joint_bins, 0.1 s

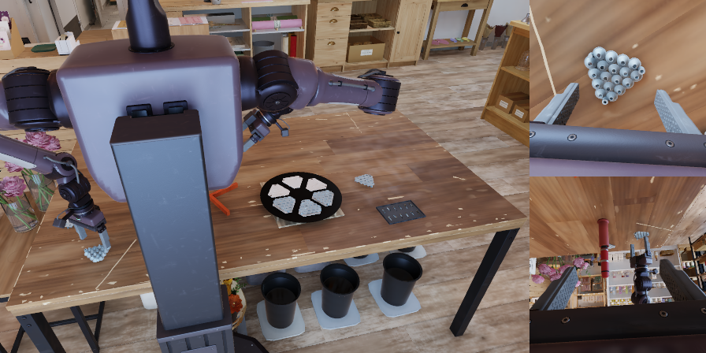R joints 29 74 -45 111 -56 25 31, 398 -179 1044, 0 77 -64, -100 0 0, 100. L joints 60 64 -114 103 -41 -23 85, 303 309 805, -1 0 -100, 60 80 -1, 92. Torso joints 871. Base. Camera -641 -59 1644, 80 -17 -58, -21 -98 -1

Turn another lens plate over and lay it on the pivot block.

128 128 128 128 128 128 128 231 124 128 131 127 129 125 145 213 128 128 128 128
